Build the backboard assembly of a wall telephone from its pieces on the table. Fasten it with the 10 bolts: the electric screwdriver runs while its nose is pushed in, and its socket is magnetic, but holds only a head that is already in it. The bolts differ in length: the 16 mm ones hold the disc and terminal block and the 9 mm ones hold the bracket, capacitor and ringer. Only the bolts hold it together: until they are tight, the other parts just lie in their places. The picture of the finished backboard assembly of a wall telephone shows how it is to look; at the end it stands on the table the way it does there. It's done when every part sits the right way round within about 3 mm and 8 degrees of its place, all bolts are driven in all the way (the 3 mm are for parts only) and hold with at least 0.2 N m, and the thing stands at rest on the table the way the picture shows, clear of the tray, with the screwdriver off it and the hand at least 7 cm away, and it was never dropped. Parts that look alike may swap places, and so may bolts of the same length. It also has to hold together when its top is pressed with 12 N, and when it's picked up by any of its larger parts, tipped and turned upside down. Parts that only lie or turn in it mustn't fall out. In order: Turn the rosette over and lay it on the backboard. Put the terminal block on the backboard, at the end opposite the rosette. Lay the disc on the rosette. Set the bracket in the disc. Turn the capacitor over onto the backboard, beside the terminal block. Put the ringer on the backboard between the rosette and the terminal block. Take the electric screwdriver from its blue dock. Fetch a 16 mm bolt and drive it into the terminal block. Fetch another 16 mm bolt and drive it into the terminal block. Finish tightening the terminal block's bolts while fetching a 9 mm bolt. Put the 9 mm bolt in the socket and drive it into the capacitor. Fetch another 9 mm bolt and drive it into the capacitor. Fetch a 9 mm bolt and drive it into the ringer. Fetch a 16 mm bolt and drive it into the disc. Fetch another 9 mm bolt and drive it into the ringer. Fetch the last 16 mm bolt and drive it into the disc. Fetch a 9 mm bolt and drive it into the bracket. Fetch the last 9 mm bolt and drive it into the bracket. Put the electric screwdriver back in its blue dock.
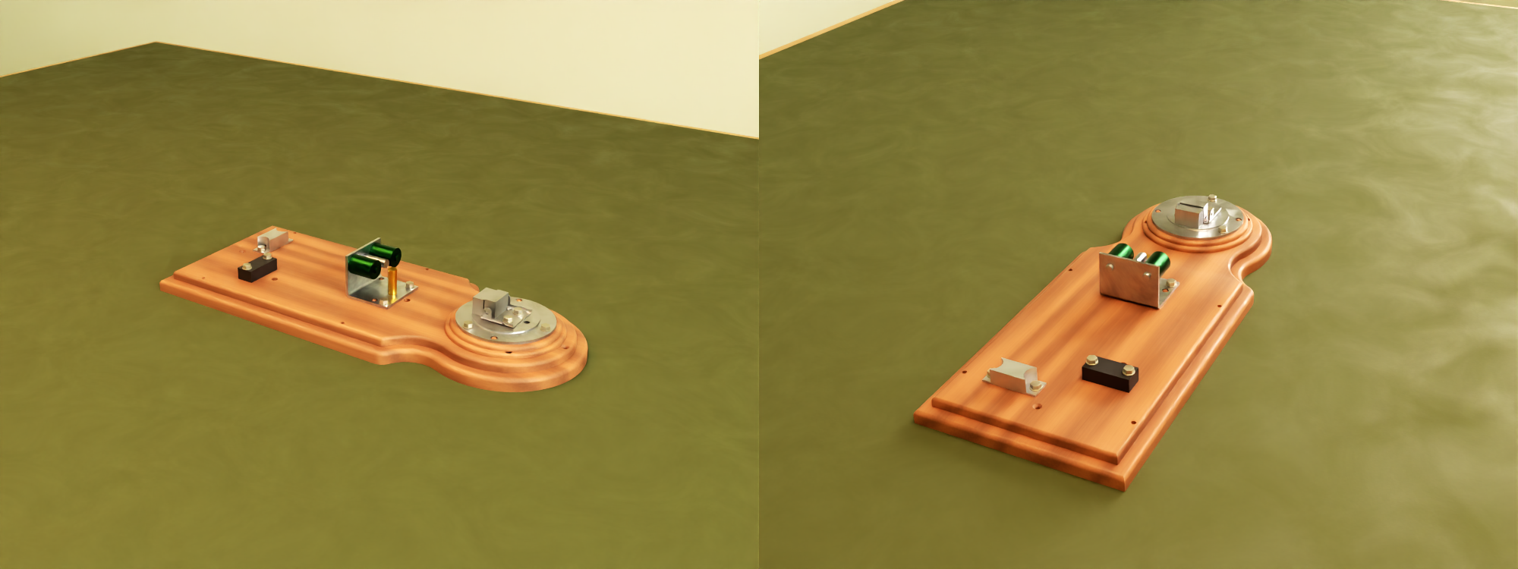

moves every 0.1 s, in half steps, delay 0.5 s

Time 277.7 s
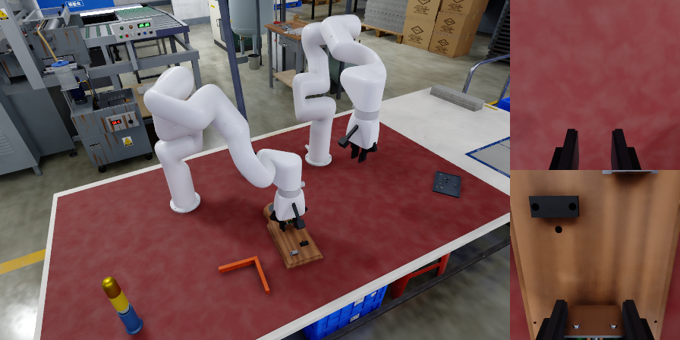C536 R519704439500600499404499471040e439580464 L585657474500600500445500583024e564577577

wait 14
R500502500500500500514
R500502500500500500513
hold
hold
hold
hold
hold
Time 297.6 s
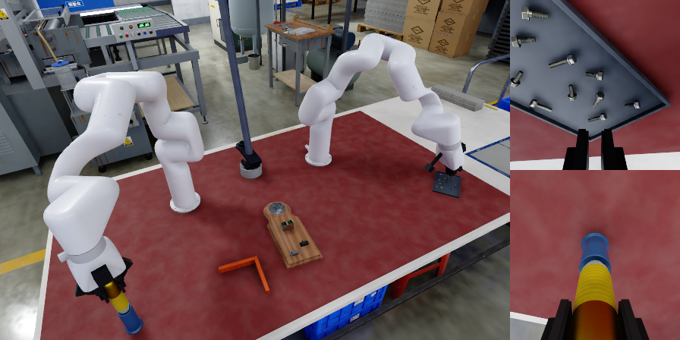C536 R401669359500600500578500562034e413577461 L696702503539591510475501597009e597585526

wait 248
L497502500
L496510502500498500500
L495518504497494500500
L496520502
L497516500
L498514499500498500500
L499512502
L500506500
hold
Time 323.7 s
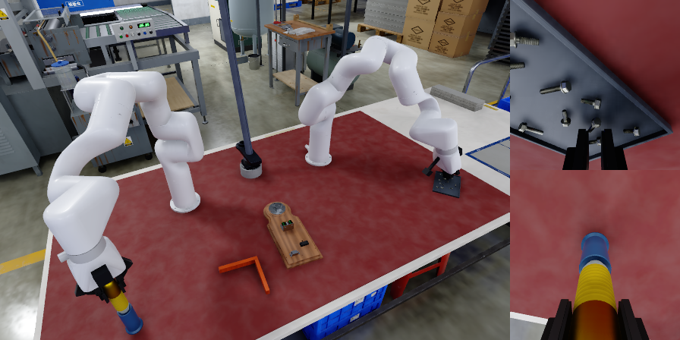C536 R401669359500600500578500562034e413577461 L694708503539592510472502596009e599588523

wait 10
L501500498
hold
L501504498
L500506500
L499506502
L499502502500500500491
L499502502
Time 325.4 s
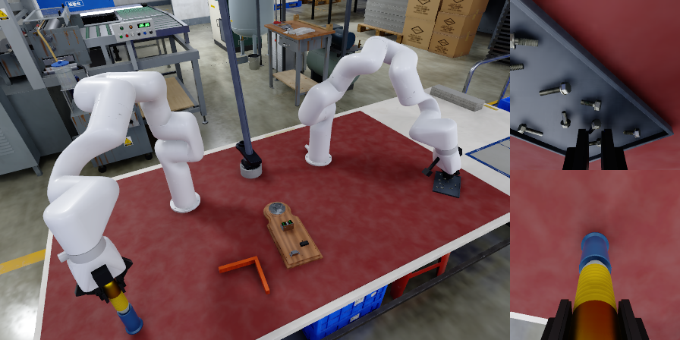C536 R401669359500600500578500562034e413577461 L695708503539592510472502596009e599588523

hold
hold
hold
hold
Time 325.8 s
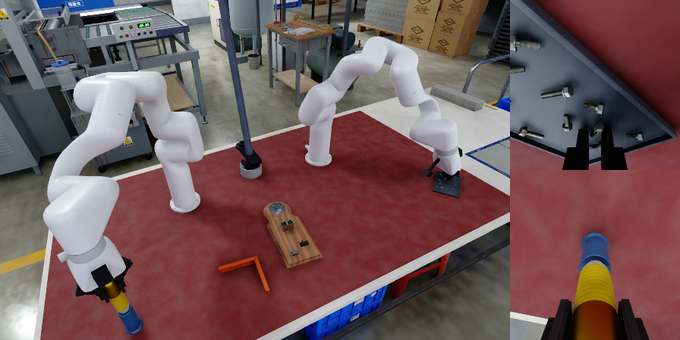C536 R401669359500600500578500562034e413577461 L695709503539592510472502596009e600588523

hold
L500492500
L500480500
L501474498
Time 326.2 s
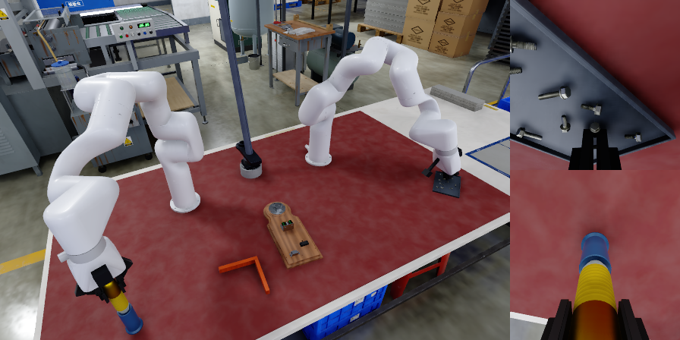C536 R401669359500600500578500562034e413577461 L694709503539592510471502596001e600588523

L501478498
L500488500
hold
hold
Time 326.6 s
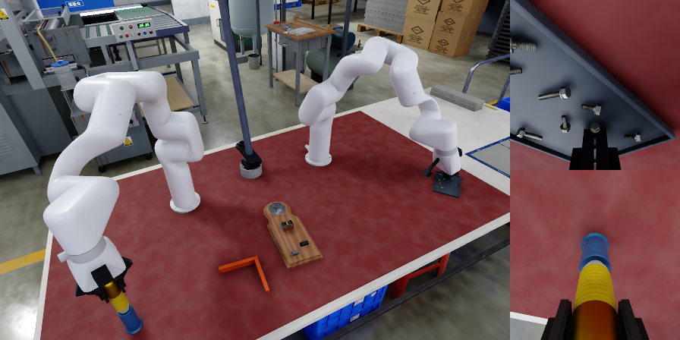C536 R401669359500600500578500562034e413577461 L694708503539592510472502596001e599587524

hold
Le517496531
hold
hold
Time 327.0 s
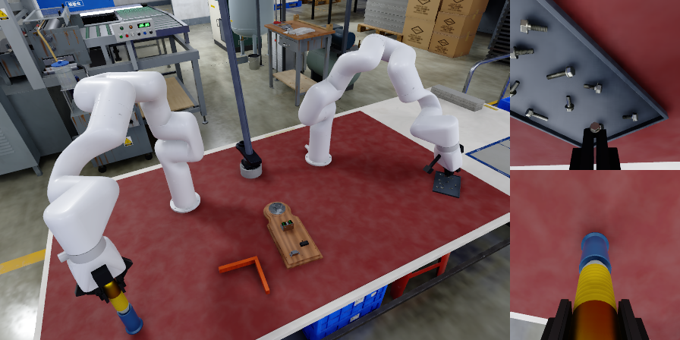C536 R401669359500600500578500562034e413577461 L694704503539592510472502596001e597586525

hold
hold
hold
hold
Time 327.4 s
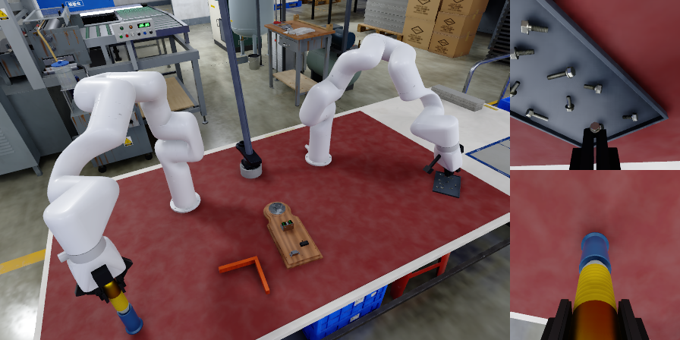C536 R401669359500600500578500562034e413577461 L695704503539591510471502596001e599585529

hold
hold
hold
hold
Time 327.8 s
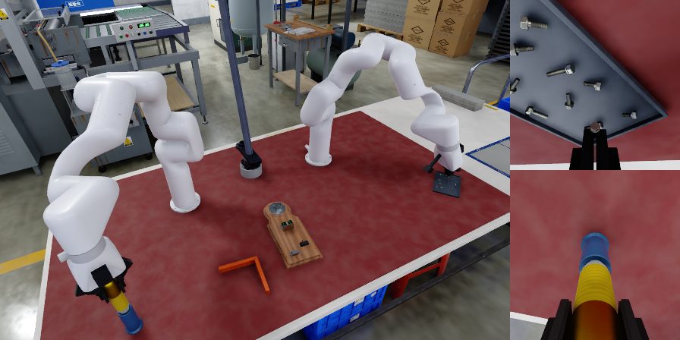C536 R401669359500600500578500562034e413577461 L694704503539592510472502596001e600585529

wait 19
R500490500 L497494498
R500470500 L492482497499500502500
R501446498 L476476489497500508500
R500428493 L445482480493500515500
R501422496 L417492467490500523500
R501420498 L409494464491498526500
R506424502 L408496462489498527500
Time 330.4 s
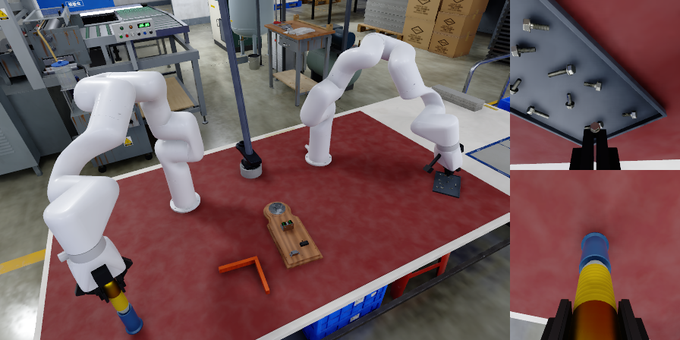C536 R401667360500600500578500562034e413577462 L694702502539592509472502596001e598584530

R511428506 L405496460489498527500
R522434507500502500500 L403498462489498527500
R540448513500504500500 L402494460488498529500
R561464522502506501500 L399494461488498529500
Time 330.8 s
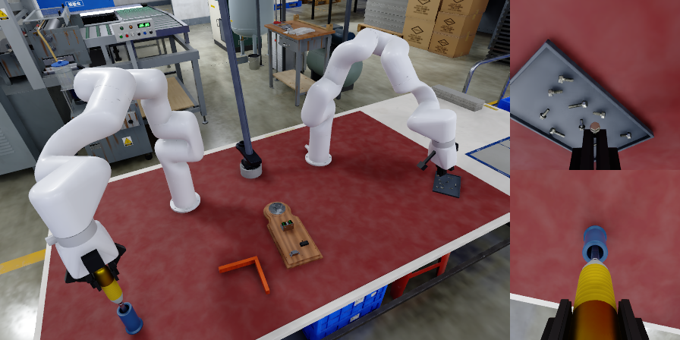C536 R401652359500600499578500562034e413576465 L678700497525597504471504595001e592579536

R581476529500508500500 L402492463488498529500
R591484536500510500500 L404492467491498528500
R591490539500510500500 L411492468491498528500
R590488541500508500500 L410494466489498527500
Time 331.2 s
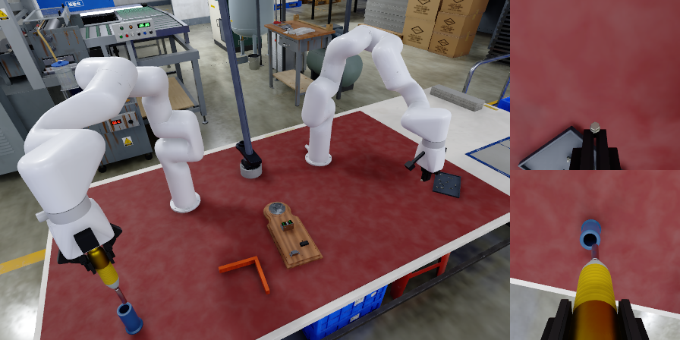C536 R406638361501600500579500561034e414575468 L657699488505600496468506595001e586577540

R591488542500508500500 L410496466489498527500
R594488542500510500500 L408496462489500527500
R592490540501510498500 L405496463491500528500
R592494540501510498500 L402494460490498530500
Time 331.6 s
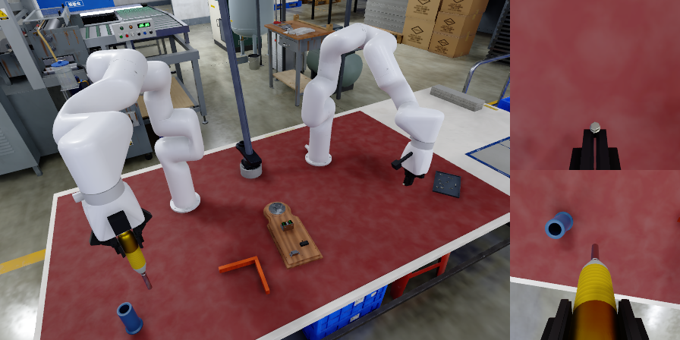C536 R425635368500600500583500555034e417574475 L637697480485598488466506594001e580575542

R588494539500510500500 L403492462490498530500
R588492542500510500500 L401496465491498528500
R588488547500510500500 L402496463489498527500
R586490548500510500500 L402494463491498528500
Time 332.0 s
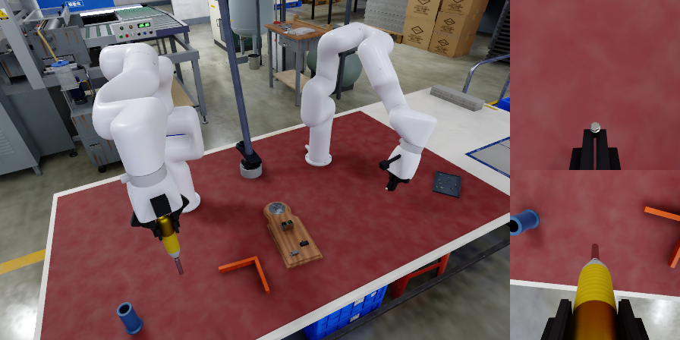C536 R445633378500600500587500549034e418573481 L616696473466592481464506593001e577574542

R589494548500510500500 L405492466491498528500
R588500549500510500500 L407492470491500528500
R591500552501510498500 L407494470491500528500
R590496551500508500500 L416494469491498526500
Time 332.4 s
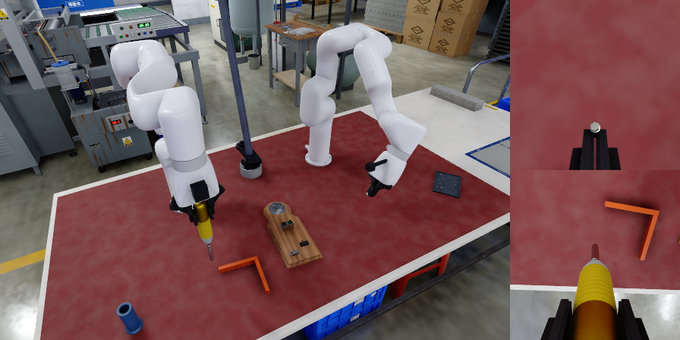C536 R465632387500600500591500542034e420573483 L595695465448581474461504592001e576574541

R590498551500510500500 L417494467492498524500
R592500555498510499500 L428496473493500522500
R587500554498510499500 L447498480495500516500
R583500556500508500500 L470500490498498509500
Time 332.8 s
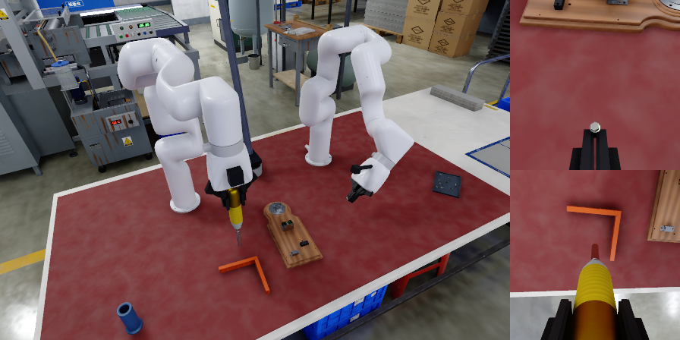C536 R484631398500600500594500535034e421573484 L574693457432567469460502592001e577575538

R582502560501510498500 L486502495
R583502563501510498500 L498502499499500502500
R584500564500510500500 L500500500
R581504565500510500500
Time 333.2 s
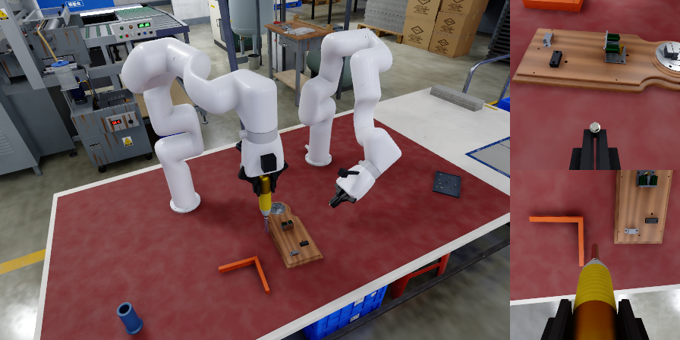C536 R504631410500600499596500528034e424574481 L559692452423554466460500591001e578577533

R581506565500510500500
R580510566500508500500
R578514569500508500500
R575510567498510499500
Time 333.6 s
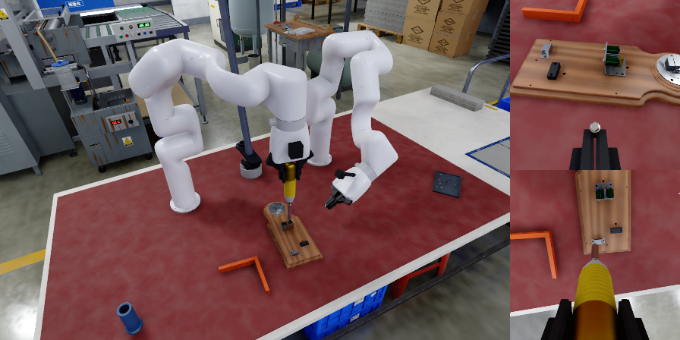C536 R522632423500600500598500520034e430575476 L557692451422552465459500591001e579577532

R573510563498510499500
R560508550501508498500
R542504534
R524500521500502500500
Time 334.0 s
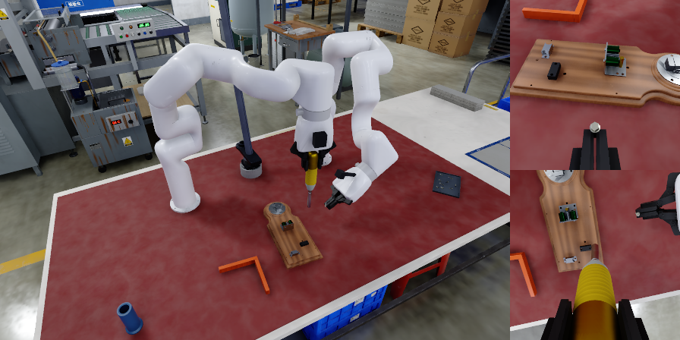C536 R540635437500600500599500513034e439578470 L557692451422552466459500591001e579577532

R512498511
hold
hold
hold
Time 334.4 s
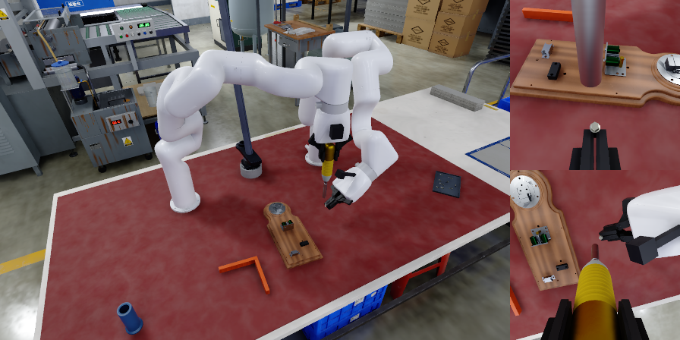C536 R553637449500600500600500507034e448583468 L557692451422552466459500591001e579577532

hold
hold
hold
hold
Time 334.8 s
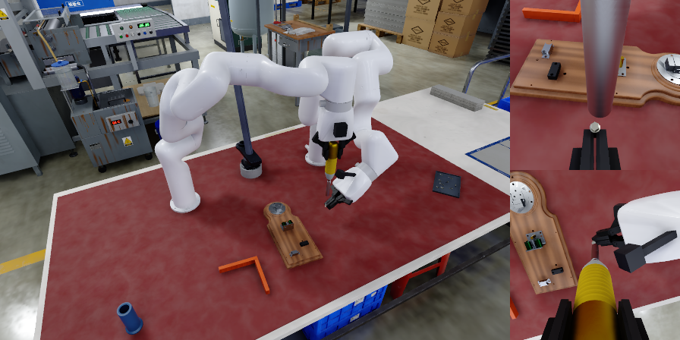C536 R554637450500600500600500507034e450584467 L557692451422552466459500591001e579577532

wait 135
R498502499
R498516496
R496526495
R495526496
R498516499
R500512500
R500512500
